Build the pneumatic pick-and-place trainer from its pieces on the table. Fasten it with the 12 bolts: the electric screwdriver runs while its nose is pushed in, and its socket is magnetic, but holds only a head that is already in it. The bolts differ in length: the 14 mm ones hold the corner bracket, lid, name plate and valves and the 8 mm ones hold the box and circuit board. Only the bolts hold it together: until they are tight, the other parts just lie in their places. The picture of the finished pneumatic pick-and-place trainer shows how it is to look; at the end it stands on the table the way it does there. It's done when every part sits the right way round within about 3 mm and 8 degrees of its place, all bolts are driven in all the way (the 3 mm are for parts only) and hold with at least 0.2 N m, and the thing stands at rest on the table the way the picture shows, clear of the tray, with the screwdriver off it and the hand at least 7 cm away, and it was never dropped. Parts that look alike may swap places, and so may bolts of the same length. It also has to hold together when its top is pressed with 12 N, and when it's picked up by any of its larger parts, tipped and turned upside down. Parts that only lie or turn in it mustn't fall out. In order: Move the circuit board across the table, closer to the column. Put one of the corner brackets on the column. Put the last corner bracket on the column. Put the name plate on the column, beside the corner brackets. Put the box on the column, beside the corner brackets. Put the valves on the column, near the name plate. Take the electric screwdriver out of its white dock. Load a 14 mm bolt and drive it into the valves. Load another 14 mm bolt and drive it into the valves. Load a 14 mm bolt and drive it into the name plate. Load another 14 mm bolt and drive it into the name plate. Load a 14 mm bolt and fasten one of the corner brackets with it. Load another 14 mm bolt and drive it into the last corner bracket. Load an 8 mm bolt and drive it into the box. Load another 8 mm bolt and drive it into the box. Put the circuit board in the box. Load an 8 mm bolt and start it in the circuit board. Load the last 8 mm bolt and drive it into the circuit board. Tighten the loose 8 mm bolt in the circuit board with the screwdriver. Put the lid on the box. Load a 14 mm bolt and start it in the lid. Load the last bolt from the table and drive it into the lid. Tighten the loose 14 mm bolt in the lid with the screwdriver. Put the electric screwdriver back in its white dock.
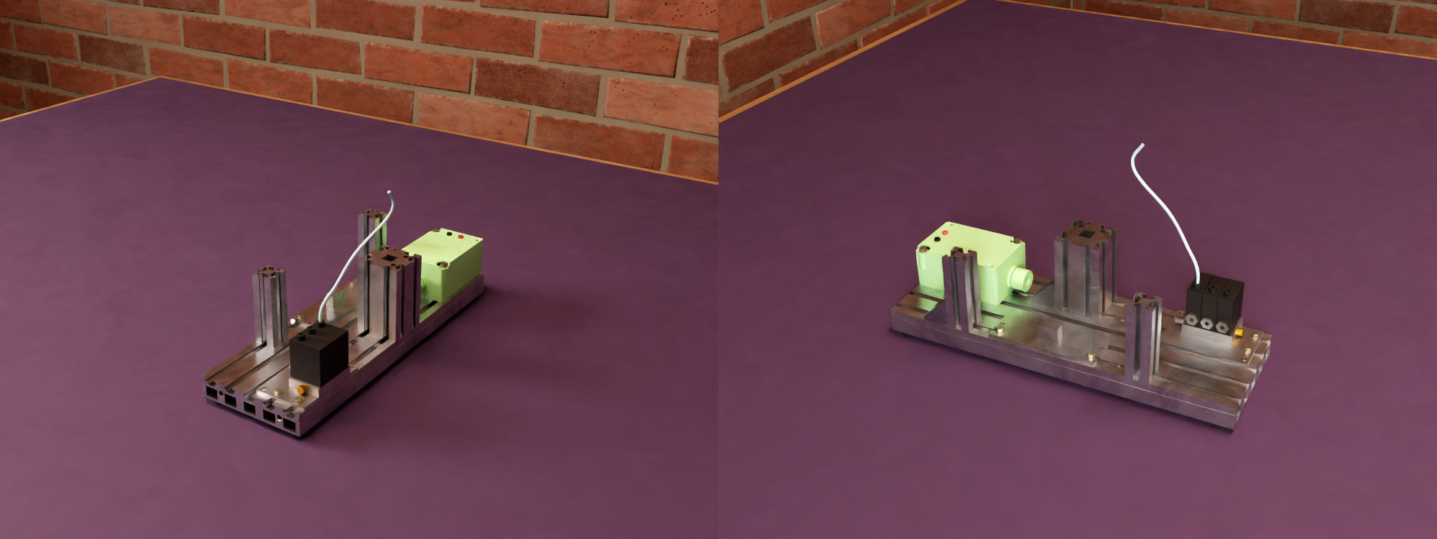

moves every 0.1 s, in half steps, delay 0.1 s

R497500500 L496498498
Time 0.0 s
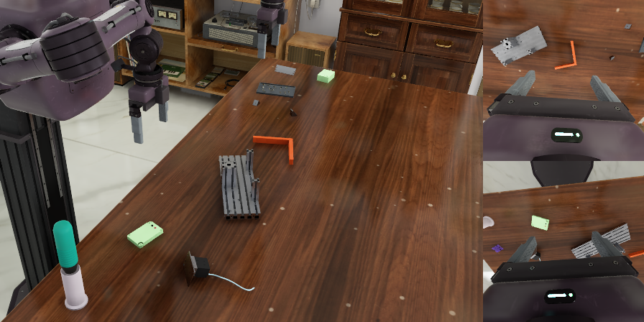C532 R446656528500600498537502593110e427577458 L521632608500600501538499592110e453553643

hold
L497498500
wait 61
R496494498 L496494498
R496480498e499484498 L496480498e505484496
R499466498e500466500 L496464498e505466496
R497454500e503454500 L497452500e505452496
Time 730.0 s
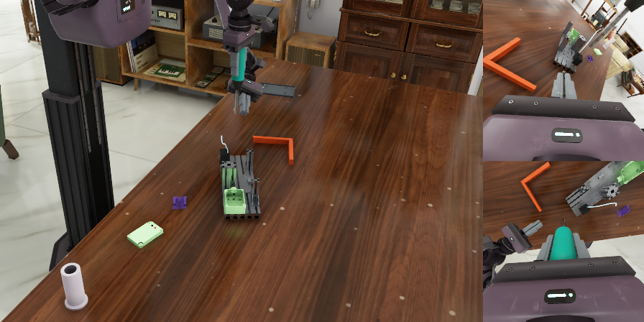C532 R499645598501600501456501410036e455551542 L505689618498536407409461487002e476601722

L471484430478514450500
L478488437483510462500
L488492452490506477500
L493494467
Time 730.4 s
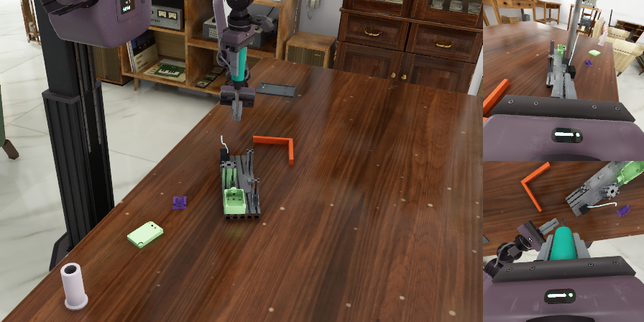C532 R499645598501600501456501410036e455551542 L499686603498521402400498502002e480609715

L496496483
L498496494
hold
hold
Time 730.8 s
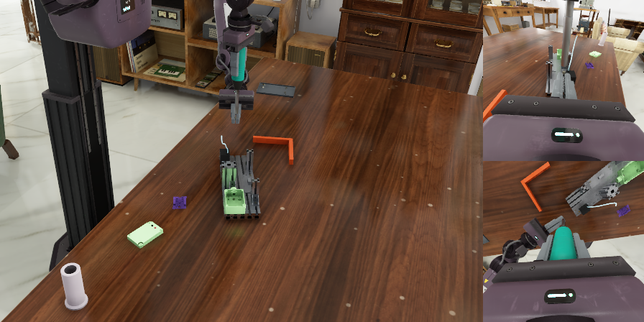C532 R499645598501600501456501410036e455551542 L499685598498520402400501503002e481610713

hold
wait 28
L497492497
L499484496
L500484497
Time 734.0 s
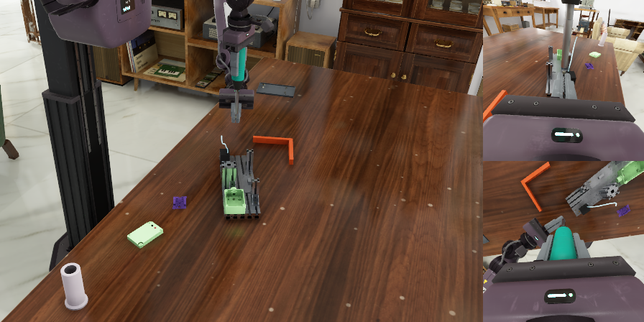C532 R499645598501600501456501410036e455551542 L499684598498520402400501503002e481610713

L499486498
L497488500
L497492500
hold
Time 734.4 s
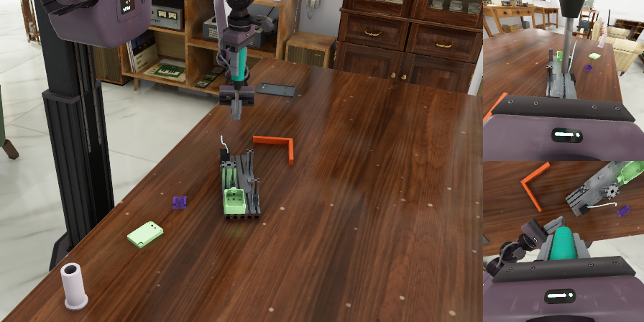C532 R499645598501600501456501410036e455551542 L499682598498520402400501503002e481608714

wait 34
L496496498
R496498498500498500500 L497494497
R497500500500484500500 L499494498
R496500501500468500500
R496500501500460500500 L497494500
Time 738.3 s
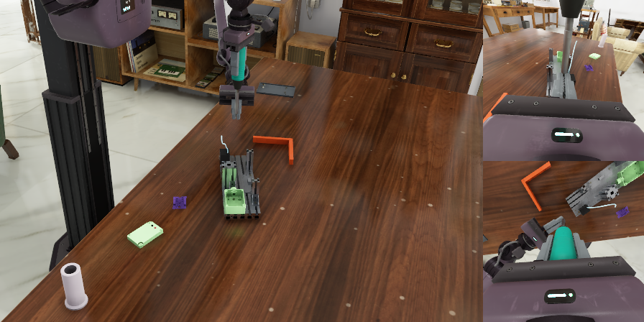C532 R499645598501600500461501408036e455551543 L499681598498521402400501502002e481608715

R496502501500458500500
R497500500501458502500
R497500500501458502500e498488510
R496500498500458500500
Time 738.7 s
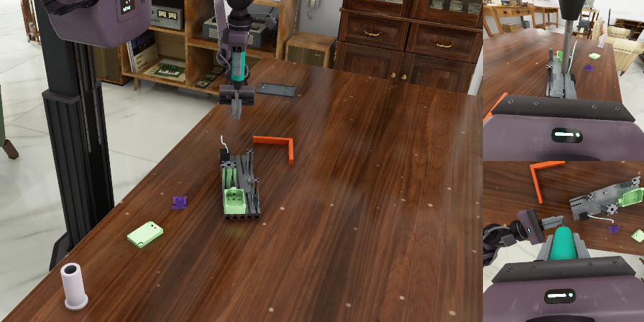C532 R500645599500600500492500400036e455549544 L499681598498521402400501502001e481608715

R494500500502458499500
R494500500502458499500
R497498500500458500500
R497498500500458500500
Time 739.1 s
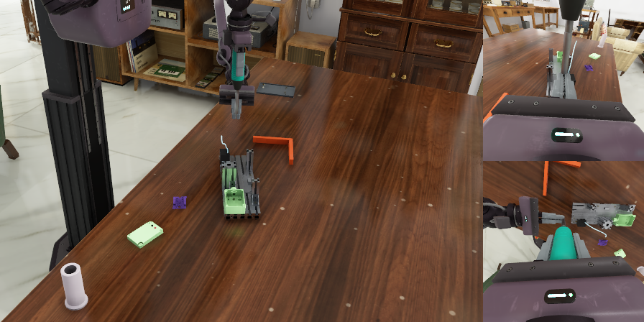C532 R499645599500600501524500403036e454546545 L499681598498521402400501502002e481608715

R497500500501460502500
R497500500500460500500
R496500498502462499500
R496500498502484499500
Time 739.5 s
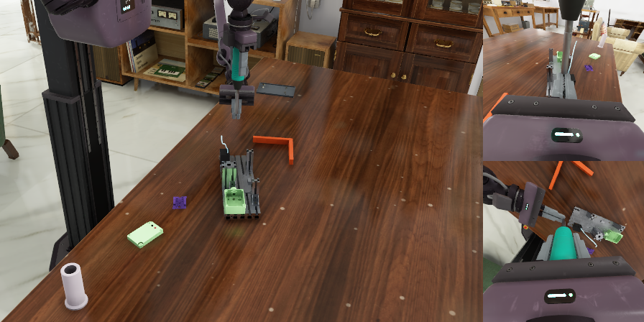C532 R500645599500600500553500415036e453543547 L499681598498521402400501502001e481608715

R497500500500510500500
R497500500500514500500 L499494498
L499494498
hold
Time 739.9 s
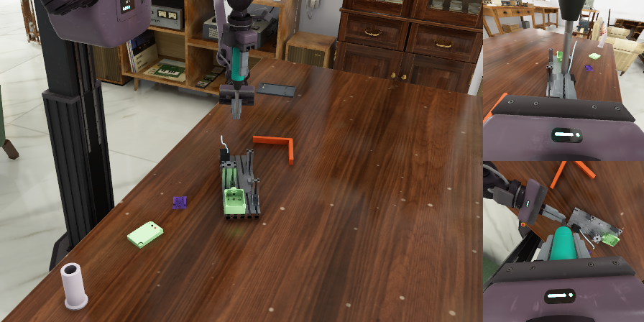C532 R500645599500600500555500417036e453543547 L499681598498521402400501503001e481608715

hold
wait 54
L497494500
L497492500
hold
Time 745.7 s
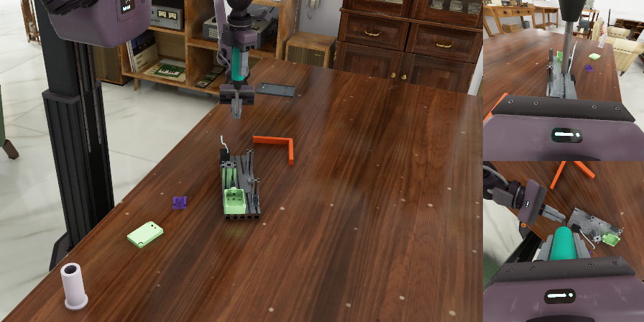C532 R500645599500600500555500417036e453543547 L499681598498521402400501502002e481607715

L496494498497500500514
L496496498497500500510
hold
L499494498500500500500
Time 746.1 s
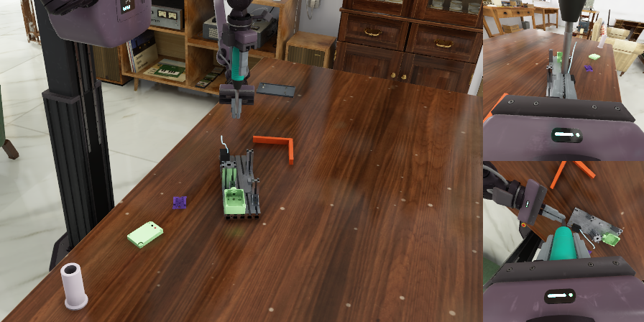C532 R499645599500600500555500417036e453543547 L499681598498520402400501503002e481608715

hold
L496496498
hold
hold
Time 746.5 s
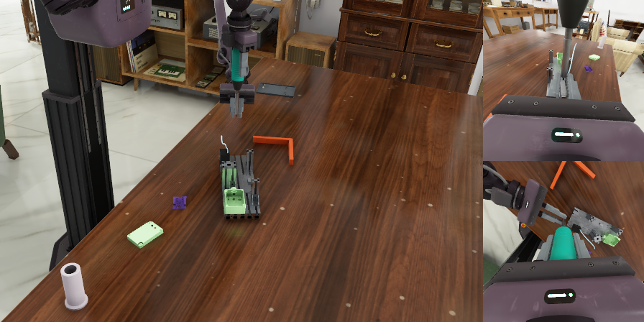C532 R499646599500600500555500417036e453543547 L499680598498520402400501503012e481607715

hold
hold
hold
L498502507
L497506515
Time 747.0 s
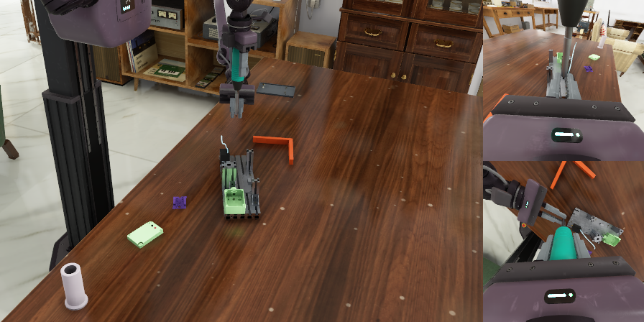C532 R499646599500600501555501416036e453544547 L499680598498520402400501503012e481607715

R497496490500502500500 L502506530504498502500
R496500477500504500500 L508500540509498508500
R499504453500508500500e493498474 L522496544524494519500
R501508428500512500500 L538494544537488531500
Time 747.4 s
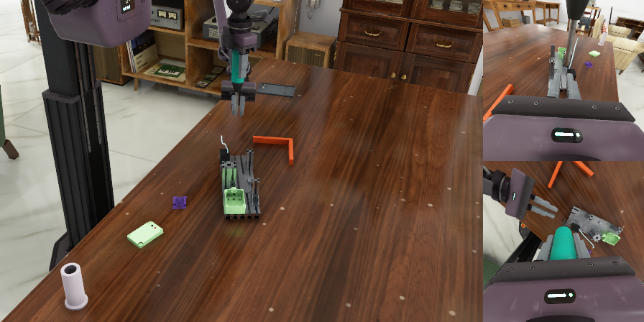C532 R499646596500600500553501415036e453544545 L501681606498526403400496501012e479605718

R504514410500516500500 L549494545547484536500
R502518401500518500500 L553496544551482538500
R499518398500518500500 L553496544550476536500
R495518399500518500500 L553494547550472534500
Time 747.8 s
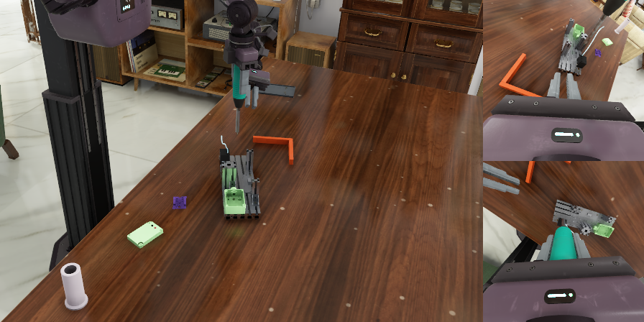C532 R501650575500600500542501409036e449545534 L513680616499557418406471482012e478594723

R493512400500518500500 L553492549552470529500
R493506400500520500500e470520441 L553492549553468528500e541476465
R497504398499520498500e469534437 L553492549552464524500
R500504395500518500500e470538441 L554490551551462520500
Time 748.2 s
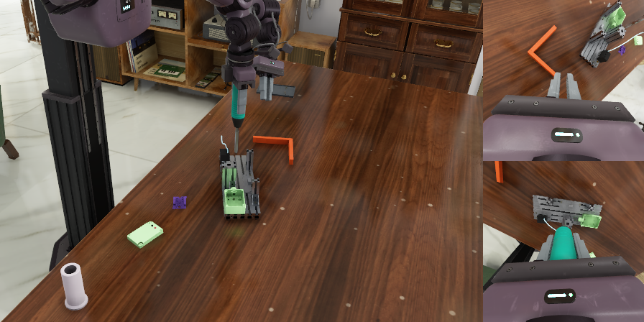C532 R500654553500600501528501404036e443548520 L525679627499583445422465448012e482588720

R501508397500518500500e473540450 L551490551551460517500
R500514405500518500500 L549488548550458512500
R498528412500516500500e485540468 L545488543546462508500
R496540422499514498500 L540488537538468504500
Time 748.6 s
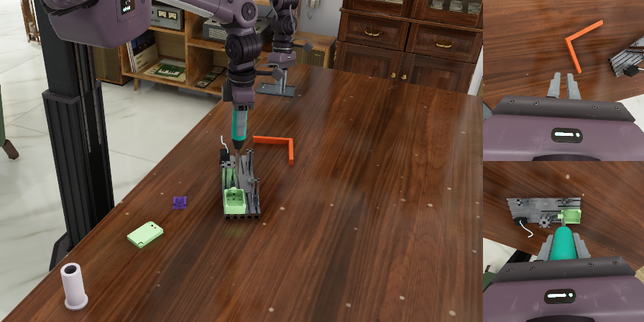C532 R501657531499600501515501401036e436556509 L536677638500598479447482417012e491584709

R493552443499510498500 L528492529528476502500
R495554473500506500500e509544495 L516494518518486500500
R496544493 L507496508510494499500
R496528501e510532499 L501498504
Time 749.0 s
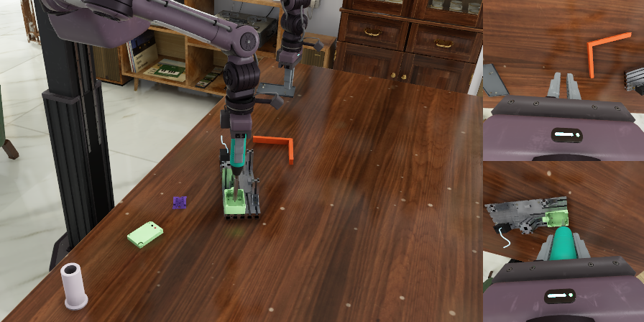C532 R500669520499600501508501400036e434565504 L542676644500600498461498408012e497582699

R497512503499500498500
hold
hold
hold
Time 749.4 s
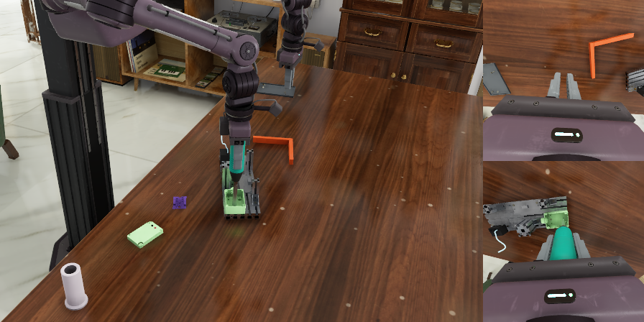C532 R500673520500600501508501400036e435569503 L542676644500600499461499408012e498582698

R498496501
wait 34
R500500500
R502504499
R500504500 L497498500
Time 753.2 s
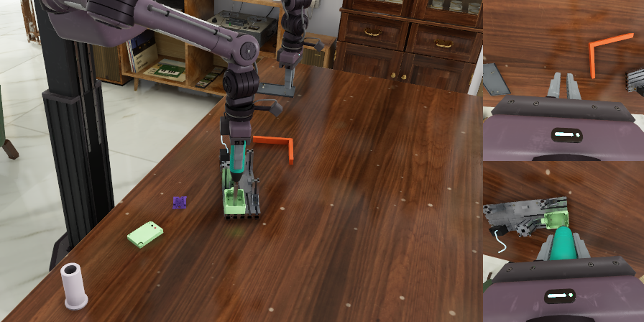C532 R500673520500600501508501400036e435569503 L542676644501600498461499408012e498582698

R497502500
R497502500
R497502500
R497502500
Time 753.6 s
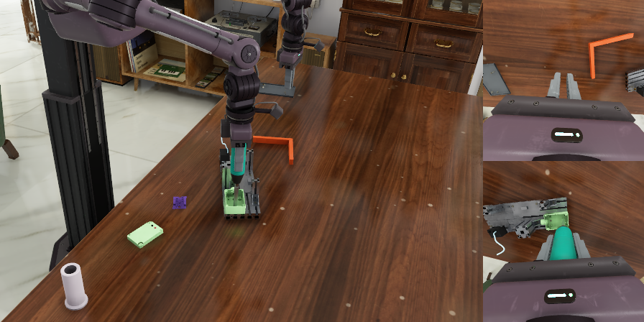C532 R501674520500600501508501400036e436570504 L542676644500600498461499408012e498582698

R497502500
hold
hold
hold
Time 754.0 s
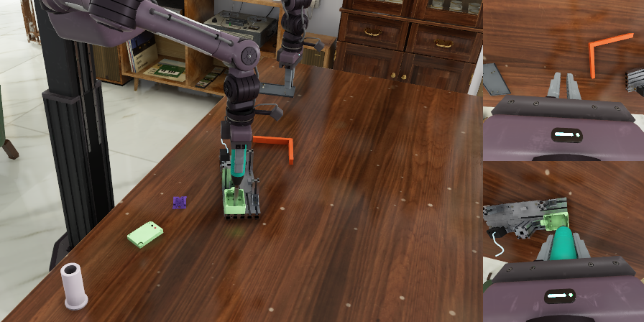C532 R501675520500600501508501400036e436570504 L542676644501600498461499408012e498582698

hold
hold
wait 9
R498500501
R497504503
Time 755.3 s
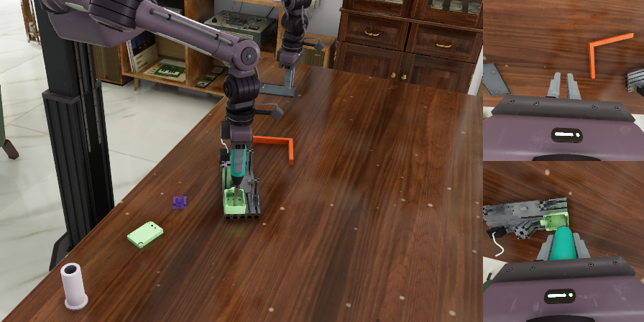C532 R501675520500600501508501400036e436570504 L542676644501600498461499408012e498582698

hold
R496506501
R494506500
R495506497
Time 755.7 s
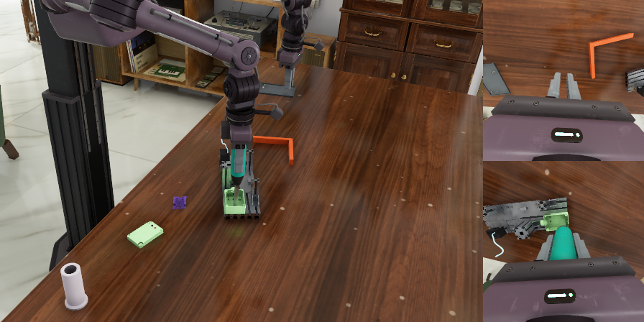C532 R501676520500600500508500400036e436571504 L542676644501600498461499408012e498582698

hold
R496506498
hold
R497506500
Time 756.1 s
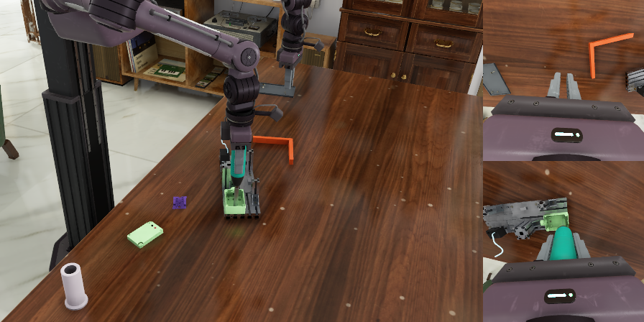C532 R501676520500600501508501400036e436571504 L542676644501600498461499408012e498582698

R497508500
hold
R496508498
R496508498
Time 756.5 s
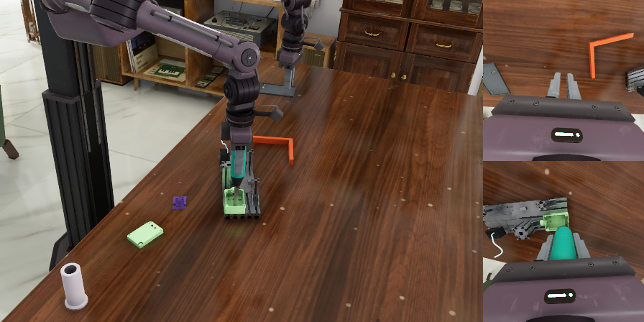C532 R500676520499600500508500400036e436571504 L542676644501600498461499408012e498582698

hold
hold
R497508500
hold
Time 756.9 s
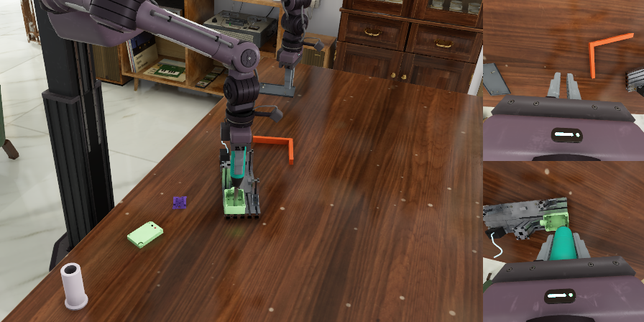C532 R500677520500600501508501400036e436571504 L542676644501600498461499408012e498582698

hold
R496508501
hold
R497508500
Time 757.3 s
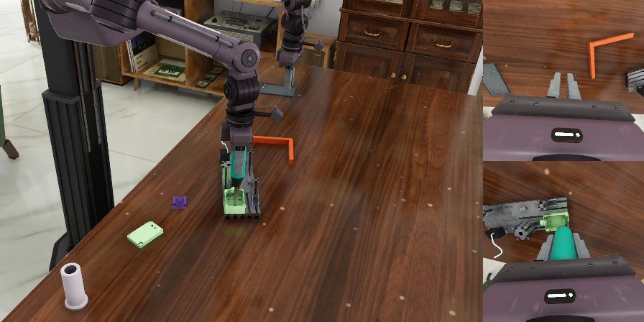C532 R500677520499600500508500400036e437571504 L542676644501600498461499408012e498582698

hold
hold
hold
hold
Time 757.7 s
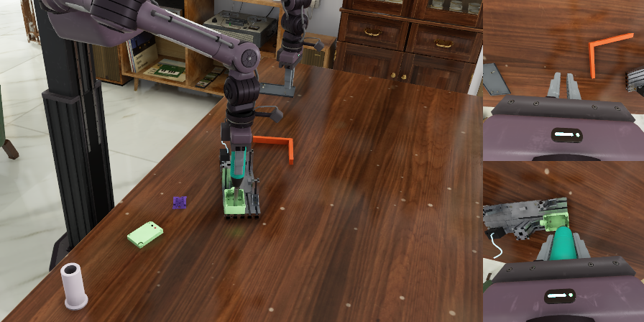C532 R501677520499600500508500400036e437571504 L542676644501600498461499408012e498582698

hold
hold
hold
hold
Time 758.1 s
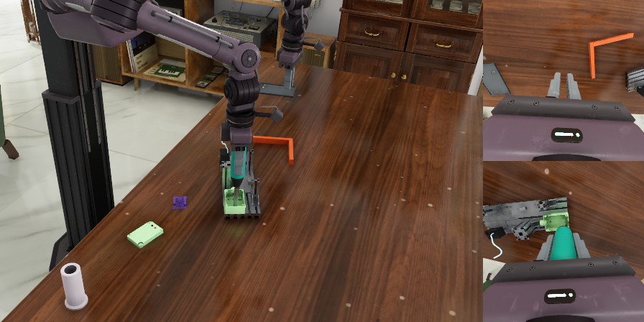C532 R501677520499600500508500400036e437571504 L542676644501600498461499408012e498582698

hold
R496508498
hold
hold
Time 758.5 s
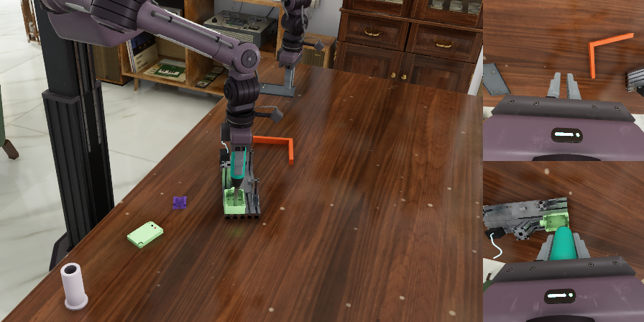C532 R500677520499600500508500400036e437571504 L542676644501600498461499408012e498582698

hold
R497508500
hold
hold
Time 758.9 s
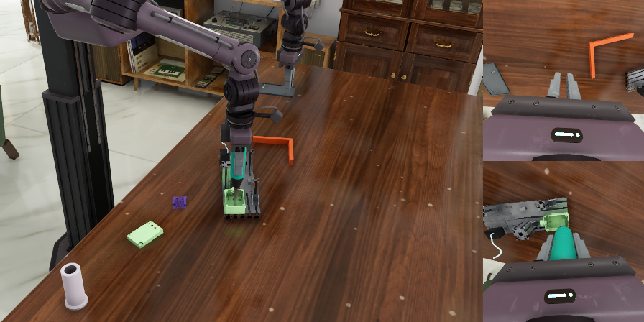C532 R500677520499600501508501400036e437572504 L542676644501600498461499408012e498582698

hold
hold
hold
hold
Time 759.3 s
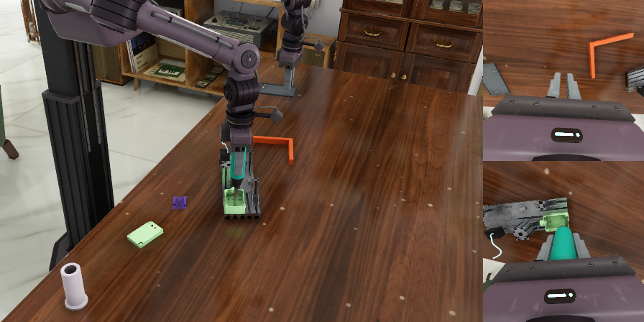C532 R500677520499600500508500400036e437572504 L542676644501600498461499408012e498582698

hold
hold
hold
hold
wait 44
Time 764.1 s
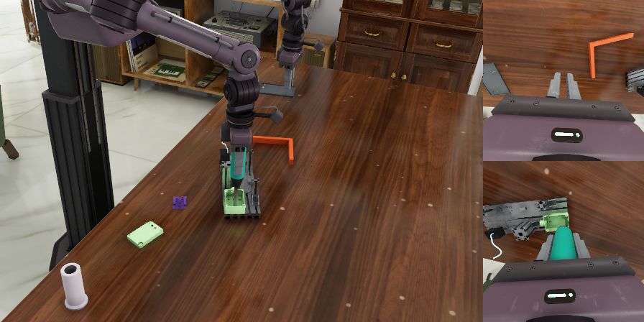C532 R500677520499600500508500400036e437572504 L542676644501600498461499408012e498582698

hold
hold
hold
hold
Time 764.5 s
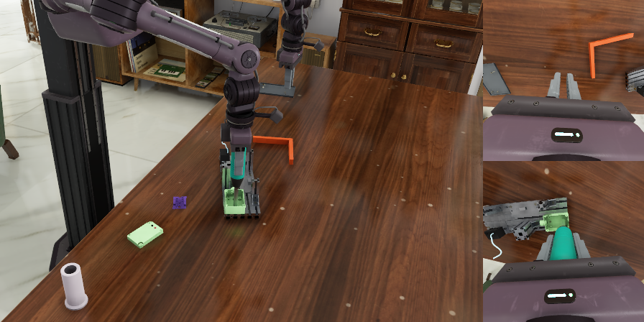C532 R500677520499600500508500400036e437572504 L542676644501600498461499408012e498582698

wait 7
R497504500 L496498498500498500527
R497496500 L488500492
R497486500 L476504484501496502500e505494488
R497474500 L454510468500492503500
R497458500 L437514454498488504500e507502481
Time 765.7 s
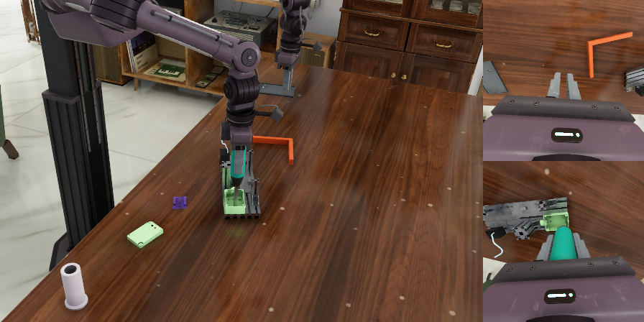C532 R500676520500600500508500400036e436571504 L540676642500600499463499407012e498581698

R493448501e492480499 L425516449500486506500
R486450499500504500500 L419518446500486506500e512516468
R466464487500516500500 L418522447501486507500
R448474476499528498500 L421516441500484506500
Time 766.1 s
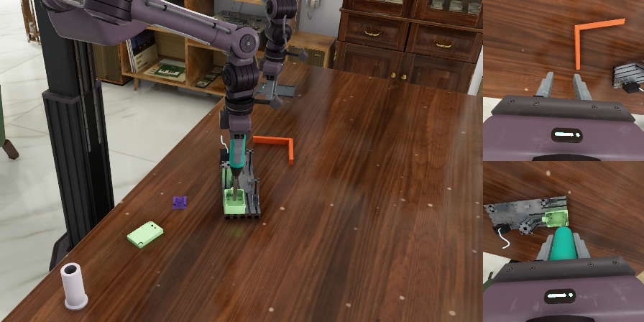C532 R499667520499600501507501400036e433566502 L525681631496600498473497404039e499584694

R420494468500536500500 L416518443501484504500
R412500465500540500500 L416514443501486504500
R417504468501538502500 L416516443501486507500e512520450
R432506476501532502500 L421516441501486507500
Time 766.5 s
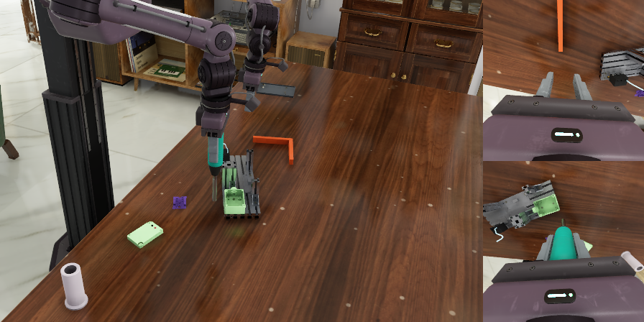C532 R484665513501600500481500402036e418566493 L507684618492600498485497401039e501588687

R454504484500522500500 L422516443501486507500
R475498492500512500500 L419516443500484506500
R487498500500506500500 L418518447500484506500
L419516448501486507500
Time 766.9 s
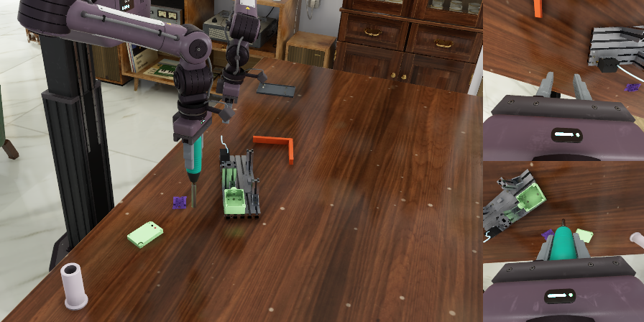C532 R473666509500600501464501407036e407569490 L489688604487599498496497400039e503594675

L430514455502488506500
L445512463501490504500
L462508474500494503500
L478504487
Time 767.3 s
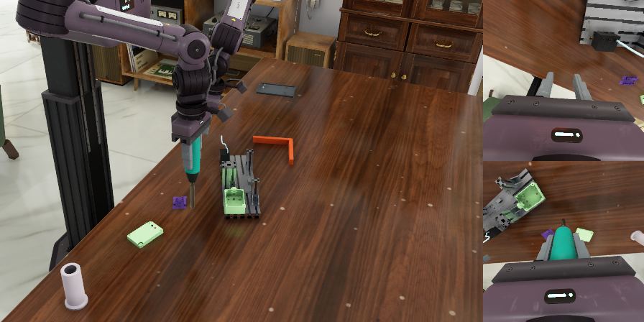C532 R473666509501600501463501407036e407569489 L474692594483599498506499400039e502600663

L492502497500498500500
hold
hold
hold
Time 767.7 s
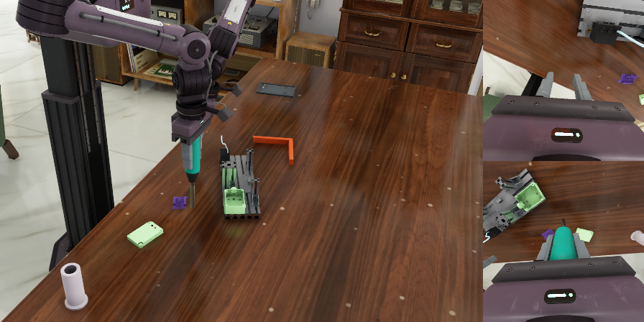C532 R473666509501600501463501407036e407569489 L471692592483598498508499400039e501601660

hold
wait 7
L497498503 B501497500
B503489500
B506478500
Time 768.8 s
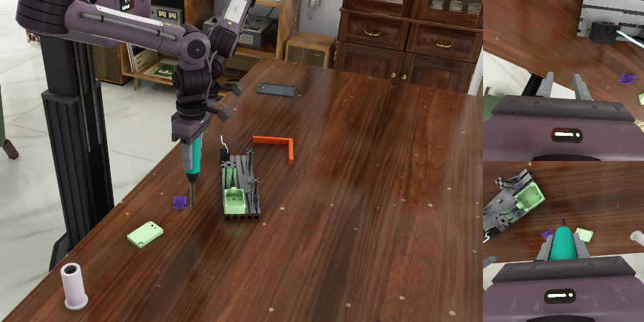C532 R473666508501600501463501407036e407569489 L471692591483598497508499400039e501601660

B508468500
B510459500
B512452500
B514448500
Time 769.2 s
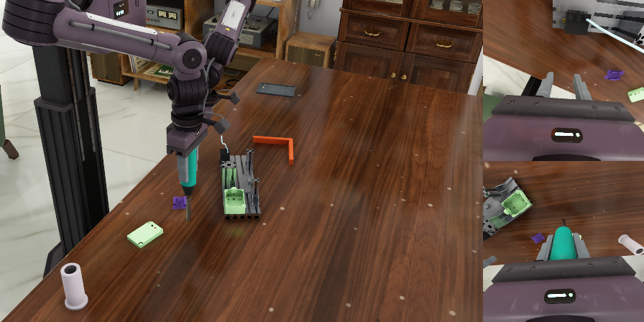C532 R471666493500600501463501407036e405569476 L469692575483598497508499400039e499601647

B514447500
B514447500
B513449500
B512454500
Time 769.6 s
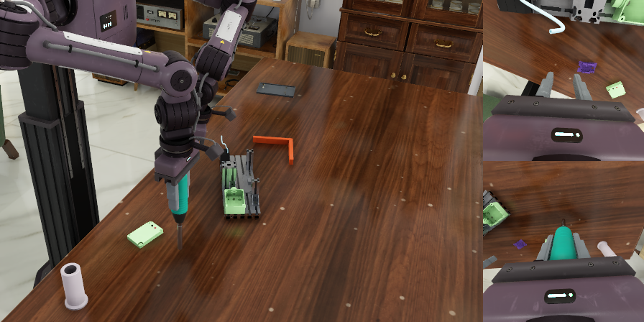C532 R468667468501600501463501407036e402569451 L466692550483598498508499400039e497601622

B510462500
B508470500
B505479500
B502490500
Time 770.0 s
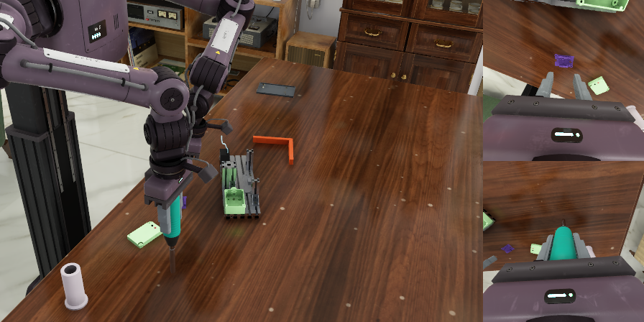C532 R466667451501600501463501407036e401569433 L464692534483598498508499400039e495601605

hold
hold
hold
hold
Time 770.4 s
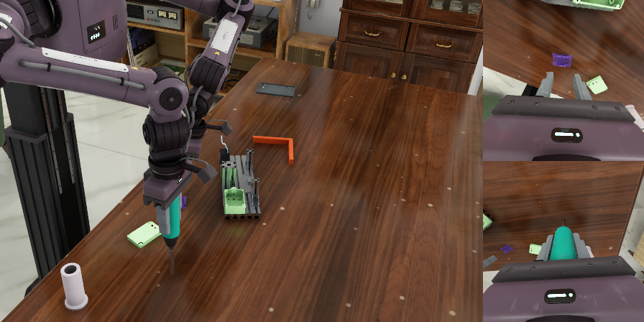C532 R466666451501600501463501407036e400569431 L464692534483598497508499400039e494601602

hold
hold
hold
hold
